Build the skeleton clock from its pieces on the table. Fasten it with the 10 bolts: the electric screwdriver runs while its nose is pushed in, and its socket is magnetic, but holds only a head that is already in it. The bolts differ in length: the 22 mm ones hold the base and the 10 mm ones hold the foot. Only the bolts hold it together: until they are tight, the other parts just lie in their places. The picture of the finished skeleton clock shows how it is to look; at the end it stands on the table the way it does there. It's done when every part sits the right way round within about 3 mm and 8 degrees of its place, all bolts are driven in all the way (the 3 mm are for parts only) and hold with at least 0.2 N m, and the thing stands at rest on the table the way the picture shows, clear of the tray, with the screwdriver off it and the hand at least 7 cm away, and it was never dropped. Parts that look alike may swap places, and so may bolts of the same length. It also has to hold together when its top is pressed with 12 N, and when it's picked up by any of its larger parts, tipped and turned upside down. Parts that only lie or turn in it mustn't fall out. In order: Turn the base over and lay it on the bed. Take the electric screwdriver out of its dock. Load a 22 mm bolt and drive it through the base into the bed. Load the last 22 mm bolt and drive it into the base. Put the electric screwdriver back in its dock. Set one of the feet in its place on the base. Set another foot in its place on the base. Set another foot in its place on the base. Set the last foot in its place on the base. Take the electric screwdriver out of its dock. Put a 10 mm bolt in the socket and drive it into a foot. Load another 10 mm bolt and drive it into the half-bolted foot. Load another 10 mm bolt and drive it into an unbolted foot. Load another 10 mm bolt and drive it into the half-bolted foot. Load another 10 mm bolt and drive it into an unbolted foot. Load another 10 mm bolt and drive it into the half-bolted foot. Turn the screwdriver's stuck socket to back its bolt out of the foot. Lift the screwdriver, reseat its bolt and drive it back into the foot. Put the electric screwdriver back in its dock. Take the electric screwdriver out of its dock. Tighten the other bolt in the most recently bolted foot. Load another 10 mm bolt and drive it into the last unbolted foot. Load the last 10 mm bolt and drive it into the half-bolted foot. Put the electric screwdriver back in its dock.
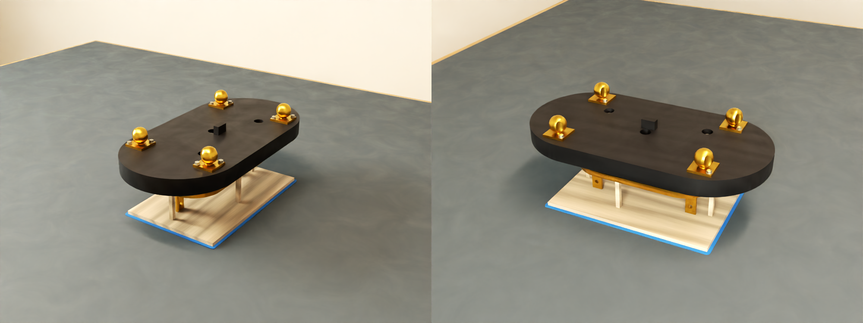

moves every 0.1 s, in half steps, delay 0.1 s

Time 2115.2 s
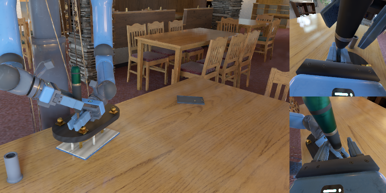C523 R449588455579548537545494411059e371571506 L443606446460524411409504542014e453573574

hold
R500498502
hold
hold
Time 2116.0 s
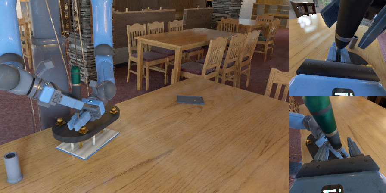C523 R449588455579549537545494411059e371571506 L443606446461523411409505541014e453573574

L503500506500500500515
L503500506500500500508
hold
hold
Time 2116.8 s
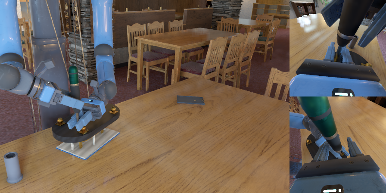C523 R449588455579549537545494411059e372571506 L444606446461523411409505541022e453573575

hold
hold
hold
hold
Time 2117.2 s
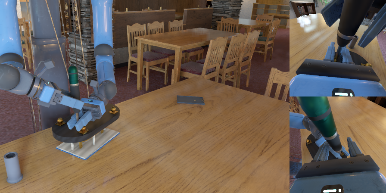C523 R449588455579549537545494411059e371571506 L444606446461523411409505542022e453573575

hold
hold
hold
hold
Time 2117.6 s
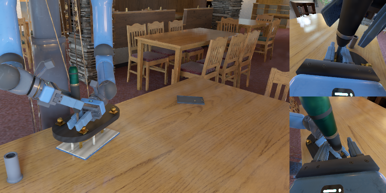C523 R449588455579549537545494411059e371571506 L444606446461523411409505542022e453573574

hold
hold
hold
hold
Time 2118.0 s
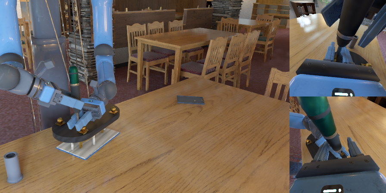C523 R449588455579549537545494411059e371571506 L444606446461523411409505542022e453573574

hold
hold
hold
hold
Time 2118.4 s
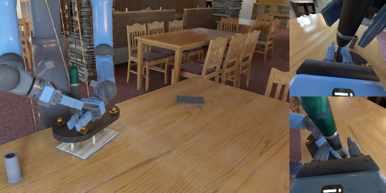C523 R449588455579549537545494411059e371571506 L444606446461523411409505542022e453573574

hold
hold
hold
hold
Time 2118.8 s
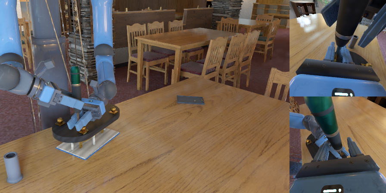C523 R449588455579549537545494411059e371571506 L444606446461523411409505542022e453573574

hold
hold
hold
hold
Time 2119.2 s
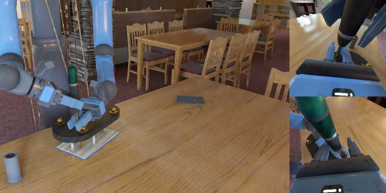C523 R449588455579549537545494411059e371571506 L444606446461523411409505542022e453573574

hold
hold
hold
hold
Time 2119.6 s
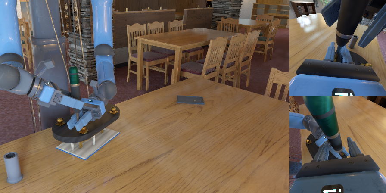C523 R449588455579549537545494411059e371571506 L444606446461523411409505542022e453573574

hold
hold
hold
hold
